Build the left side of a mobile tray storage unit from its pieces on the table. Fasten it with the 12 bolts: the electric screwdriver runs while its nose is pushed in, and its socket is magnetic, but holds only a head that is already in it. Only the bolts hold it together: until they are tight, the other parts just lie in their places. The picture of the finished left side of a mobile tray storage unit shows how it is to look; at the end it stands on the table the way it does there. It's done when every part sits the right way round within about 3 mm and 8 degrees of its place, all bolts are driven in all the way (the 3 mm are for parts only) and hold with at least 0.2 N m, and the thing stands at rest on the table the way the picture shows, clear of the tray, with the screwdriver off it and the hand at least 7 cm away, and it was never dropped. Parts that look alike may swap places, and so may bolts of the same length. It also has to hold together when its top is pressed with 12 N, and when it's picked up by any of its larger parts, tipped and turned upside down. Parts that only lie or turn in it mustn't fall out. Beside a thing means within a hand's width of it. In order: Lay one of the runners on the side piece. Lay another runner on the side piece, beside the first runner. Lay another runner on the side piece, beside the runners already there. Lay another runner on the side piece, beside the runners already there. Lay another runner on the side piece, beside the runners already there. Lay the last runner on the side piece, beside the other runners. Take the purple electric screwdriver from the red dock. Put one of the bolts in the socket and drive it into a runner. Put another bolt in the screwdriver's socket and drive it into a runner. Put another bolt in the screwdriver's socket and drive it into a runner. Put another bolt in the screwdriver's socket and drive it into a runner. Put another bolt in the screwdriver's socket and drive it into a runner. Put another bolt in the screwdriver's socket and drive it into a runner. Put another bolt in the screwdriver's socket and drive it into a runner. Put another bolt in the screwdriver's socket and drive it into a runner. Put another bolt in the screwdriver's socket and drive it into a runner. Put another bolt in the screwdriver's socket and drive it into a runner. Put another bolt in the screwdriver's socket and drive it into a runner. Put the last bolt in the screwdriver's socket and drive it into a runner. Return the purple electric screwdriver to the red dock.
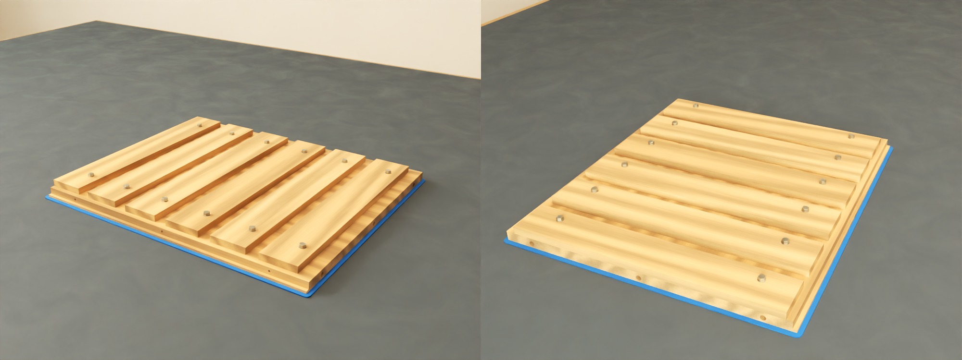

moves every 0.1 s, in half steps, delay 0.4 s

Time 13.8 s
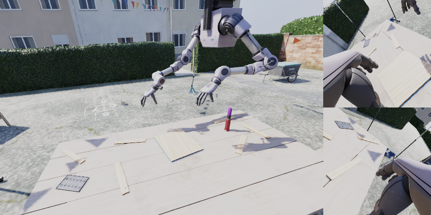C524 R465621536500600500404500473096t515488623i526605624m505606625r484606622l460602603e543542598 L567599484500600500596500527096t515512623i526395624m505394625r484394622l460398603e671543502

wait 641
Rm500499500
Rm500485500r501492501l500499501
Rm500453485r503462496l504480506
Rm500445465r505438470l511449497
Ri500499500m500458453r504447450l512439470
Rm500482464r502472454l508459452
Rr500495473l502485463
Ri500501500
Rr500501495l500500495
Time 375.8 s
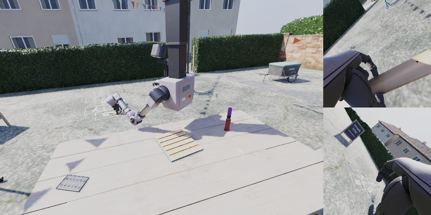C524 R471645744469585542416455531031t515515610i524579611m505543574r489540566l473538560e552657667 L374674604500600500490500401019t515477609i523430609m505455563r488457556l472460551e431661544

hold
hold
R500490500 L500490500
R500474500e500474500 L500474500e501474502
R500458500e500456498 L500458500e502456500
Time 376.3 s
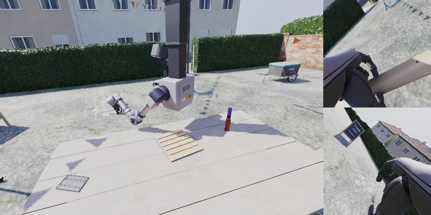C524 R471645744469585542416455531031t515515610i524579611m505543574r489540566l473538560e552657667 L374674604500600501489501401019t515477609i523430609m505455563r488457556l472460551e431661544

R500454502e503448497 L500454502e504448501
R500464500e501458496 L500464500e504458501
R500480500 L500478498
L500494498
hold
hold
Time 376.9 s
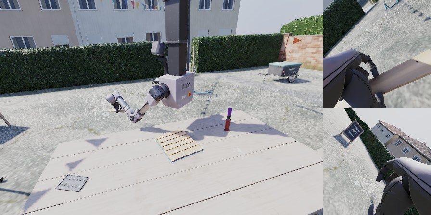C524 R471636744469585542416455530031t515515610i524579611m505543574r489540566l473538560e552648667 L374665605500600501489501401019t515477609i523430609m505455563r488457556l472460551e431652544

hold
R500498500
hold
B493498505
B481493513
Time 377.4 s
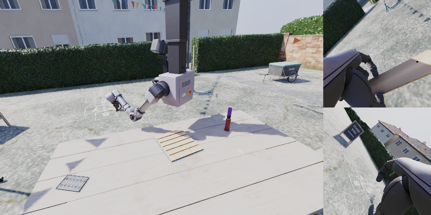C524 R471635744469585542416455531031t515515610i524579611m505543574r489540566l473538560e552647667 L374664604500600501489501401019t515477609i523430609m505455563r488457556l472460551e430652544

B467488523
B456483530
B447480536
B443478540
B442478541
B443478540
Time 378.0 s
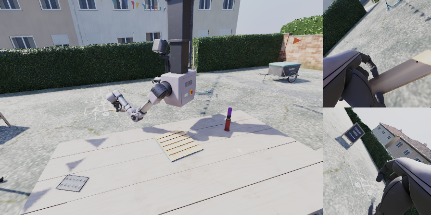C524 R471635737467585540415455526031t515515610i524579611m505543574r489540566l473538560e558647664 L383664591500600501495501400019t515477609i523430609m505455563r488457556l472460551e443651535

B450481535
B458484530
B470488521
B483494511
B491498506
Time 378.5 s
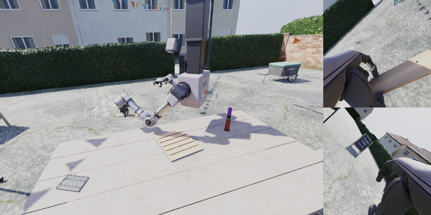C524 R477635717462586535412455513031t515515610i524579611m505543574r489540566l473538560e572647658 L410664561500600501509501400019t515477609i523430609m505455563r488457556l472460551e477652514

B488499508
L496498499498500500500 B475498516
Lt503485494 B460496526
B448494533
B440493537
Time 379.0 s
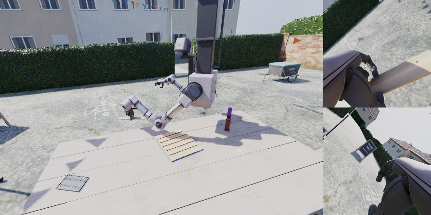C524 R479635712460585533411455509031t515515610i524579611m505543574r489540566l473538560e577647656 L419664553500600501514501401019t515477609i523430609m505455563r488457556l472460551e489652508

Lt502485494 B435493540
B435493541
B440493538
B448494533
L495498505 B458495527
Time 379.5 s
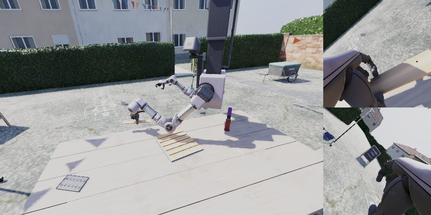C524 R484635693457585529411455500031t515515610i524579611m505543574r489540566l473538560e589647647 L441664528500600500524500403019t516476609i523430609m505455563r488457556l472460551e519651489

B469496520
B484498511
B492500506
B487502509
B473505518
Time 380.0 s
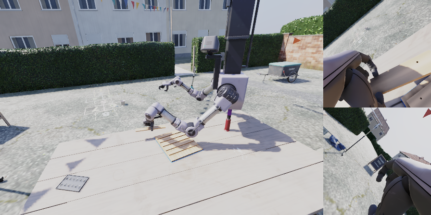C524 R493635671454585523411455489031t515515610i524579611m505543574r489540566l473538560e601647640 L471664503500600500536500407019t515476609i523430609m505455563r488457556l472460551e549651475

B458506528
B446507536
B438507541
B437508542
B438508542
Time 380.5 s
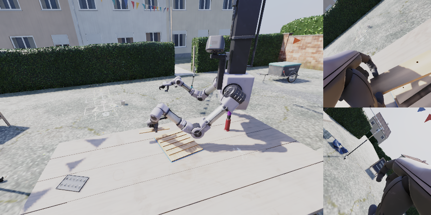C524 R496635660452585521412455484031t515515610i524579611m505543574r489540566l473538560e606647634 L483664491500600500541500409019t515476609i523430609m505455563r488457556l472460551e563651467

B443507539
B453506531
B464504524
B478503515
hold
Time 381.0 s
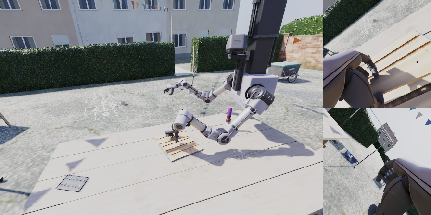C524 R510635628450586513415455471031t515515610i524579611m505543574r489540566l473538560e621647620 L522664459500600500554500416019t515476609i523430609m505455563r488457556l472460551e603651448

hold
hold
hold
hold
hold
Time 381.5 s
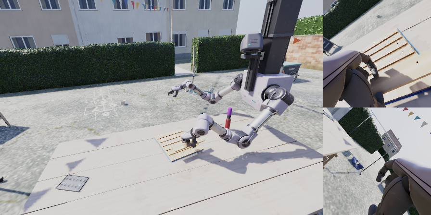C524 R515635619449585511417455467031t515515610i524579611m505543574r489540566l473538560e626647616 L535664451500600500558500419019t515476609i523430609m505455563r488457556l472460551e617651444

hold
hold
hold
hold
Lt503485494
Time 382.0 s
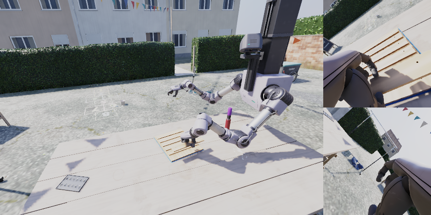C524 R514635619449585511417455467031t515515610i524579611m505543574r489540566l473538560e626647616 L535664451500600500558500419019t515476609i523430609m505455563r488457556l472460551e616651444

R500504500 L500504500
R500516500e500516500 L500516500e500516500
R500532500e498534500 L500532500e500534500
R500544500e498546500 L500542500e498546500
R500540500e498542500 L500540500e498542500
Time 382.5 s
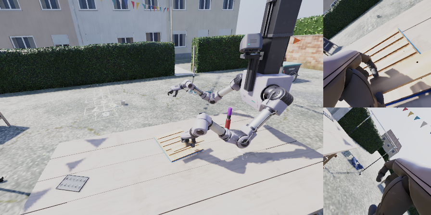C524 R514635619449585511417455467031t515515610i524579611m505543574r489540566l473538560e626647616 L535664451500600500558500419019t515476609i523430609m505455563r488457556l472460551e617651444

R500528500 L500528500
hold
hold
hold
hold
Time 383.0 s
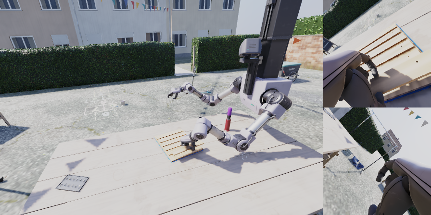C524 R514644619449585511417455467031t515515610i524579611m505543574r489540566l473538560e626656616 L535673451500600500558500419019t515476609i523430609m505455563r488457556l472460551e617660444

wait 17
L500502500
L498510500502502500500
L496520501502504500500
L494528499502504500500
L494528501502504500500
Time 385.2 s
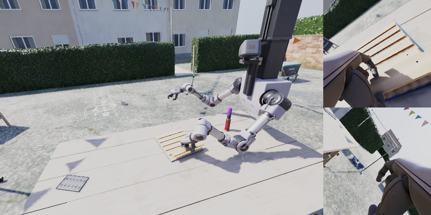C524 R514644619449585511417455467031t515515610i524579611m505543574r489540566l473538560e627656616 L535674451500600500558500419019t515476609i523430609m505455563r488457556l472460551e617660444

L496522499502504500500
L498514500
Lt502485494
hold
hold
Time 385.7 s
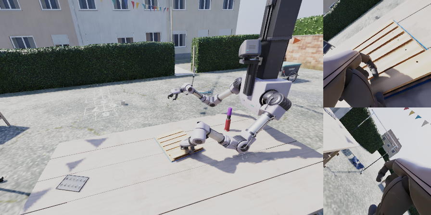C524 R514644619449585511417455467031t515515610i524579611m505543574r489540566l473538560e627656616 L534680451500600502555502417019t515476609i523430609m505455563r488457556l472460551e617661443

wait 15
L500502502500498500500
L500504502
L501506502500498498500
L500504500
L500504500
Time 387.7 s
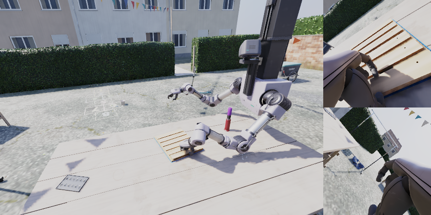C524 R514644619449585511417455467031t515515610i524579611m505543574r489540566l473538560e627656616 L534681451500600502555502417019t515476609i523430609m505455563r488457556l472460551e618661443

hold
L500504500
hold
hold
hold
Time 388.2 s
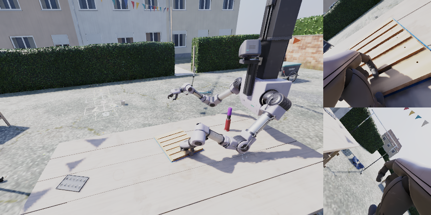C524 R514644619449585511417455467031t515515610i524579611m505543574r489540566l473538560e627656616 L534682451501600503556502417019t515476609i523430609m505455563r488457556l472460551e618661444

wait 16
Lt501491497i499509497
Lt500498500i500502500
Lt500501500i500499500
hold
Lt500501500i500499500
Lt500501500i500499500
Lt500503500i500497500
Lt500503500
Lm500500501r500501501l500500501
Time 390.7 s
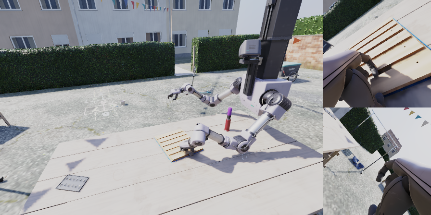C524 R514644619449585511417455467031t515515610i524579611m505543574r489540566l473538560e627656616 L534682451501600503556502417021t515478609i523428609m505455563r488457556l472460551e618661444

Lm500501503r500501503l500501502
L500500500501500502500m500501504r500501503l500501503
L500498500509500506500
L500496498516500510500m500500501
L501496496518500511500m500500503r500501503l500501502
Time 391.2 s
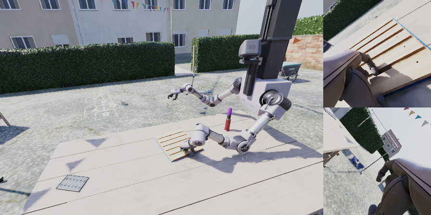C524 R514644619449585511417455467031t515515610i524579611m505543574r489540566l473538560e627656616 L534682451501600503556502417026t515481609i523426609m505456565r488458557l472460552e618661444

L501498496516500510500m500500505r500501505l500501504
Lt501500500m500500506r500501505l500501504
Lr500501504l500501504
Lm500500503r500501503
hold
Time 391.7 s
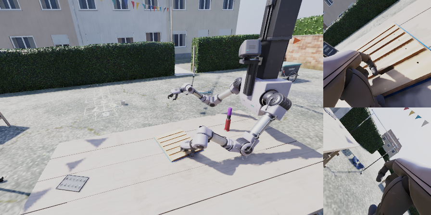C524 R514645619449585511417455467031t515515610i524579611m505543574r489540566l473538560e627656616 L533681451493599515555516418026t515482609i523425609m505456570r489459562l473462556e622663438

hold
hold
hold
hold
hold
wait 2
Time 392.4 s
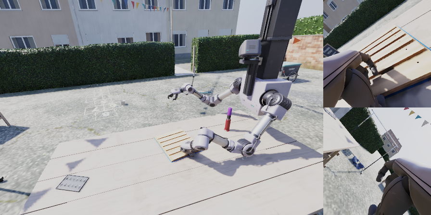C524 R514644619449585511417455467031t515515610i524579611m505543574r489540566l473538560e627656616 L533681451493599515555517418026t516482609i523425609m505456574r489460566l473463559e623663437

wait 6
L500500502
L497500503
L497500503
L497500503
hold
hold
hold
hold
L500500502
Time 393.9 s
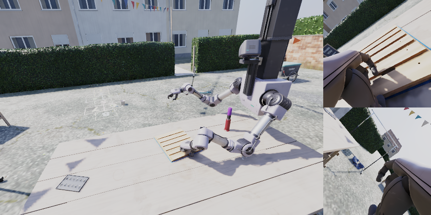C524 R514644619449585511417455467031t515515610i524579611m505543574r489540566l473538560e627656616 L533681452493599515555517418026t516482609i523425609m505456574r489460566l473463559e622663438

L497500503
L497498503
L497498503
L499500504
Lt500501500i500499501
L500500500t500504501i500496502
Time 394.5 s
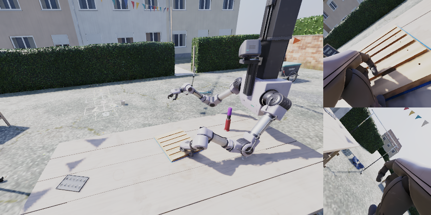C524 R514644619449585511417455467031t515515610i524579611m505543574r489540566l473538560e627656616 L532681453493599515555517418026t516482609i523425609m505456574r489460566l473463559e622663438

L500498498t500505501
L501494496t500504501
L500494498t500501500
L502492500
L504490501
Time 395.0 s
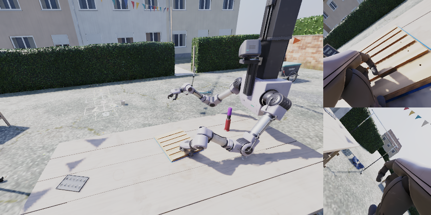C524 R514644620449585511417455467031t515515610i524579611m505543574r489540566l473538560e627656616 L532681453493599515555517418032t516486610i524422611m505456574r489460566l473463559e622663439

L504488501
L504488501
L504490501
L506490501
L508490502
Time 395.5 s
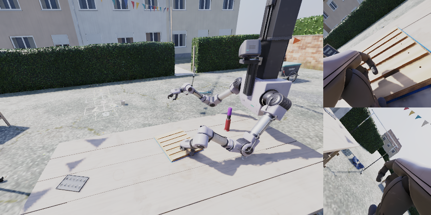C524 R514644619449585511417455467031t515515610i524579611m505543574r489540566l473538560e627656616 L533678453493599515555517418032t516486610i524422611m505456574r489460566l473463559e622663438

L508490502
L508492502
L505492503
L505490503
L505490503
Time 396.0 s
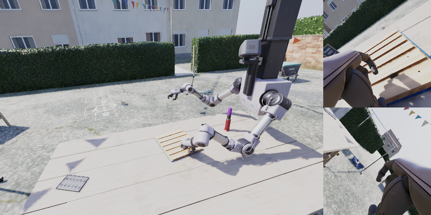C524 R514644619449585511417455467031t515515610i524579611m505543574r489540566l473538560e627656616 L535676453493599515555517419032t516486609i524422611m505456574r489460566l473463559e622663438

L506490501
L508492502
L508492502
L508490502
L506490501
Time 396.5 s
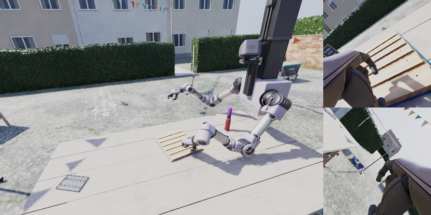C524 R514644619449585511417455467031t515515610i524579611m505543574r489540566l473538560e627656616 L536673454492599515555517418032t516486609i524422611m505456574r489460566l473463559e623663437

L505492503
L507492504
L507492504
L508492502
L508492502
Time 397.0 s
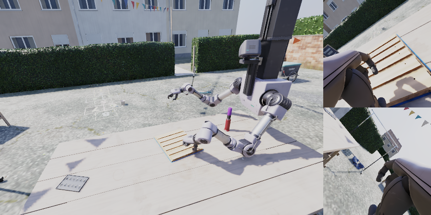C524 R514644619449585511417455467031t515515610i524579611m505543574r489540566l473538560e627656616 L538671454493599515555517418032t516486609i524422611m505456574r489460566l473463559e623664437

L508490502
L506492501
L504494501
hold
hold
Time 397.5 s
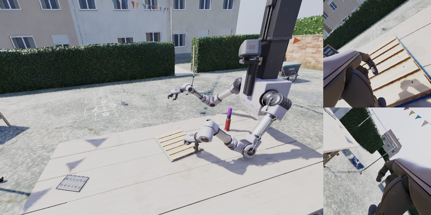C524 R514644619449585511417455467031t515515610i524579611m505543574r489540566l473538560e627656616 L540669455492599515555517418032t516486609i524422611m505456574r489460566l473463559e624664437

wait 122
Rt506503502m500500501
Rt530520504i500501498m500504510r500501505l500500501
Rt548542494i500501496m500516524r500507519l500501507
Rt545562478i500502495m500532532r499522533l498512521
Rt522561468i500501496m500536525r498534532l496522526
Rr498530520l495527522
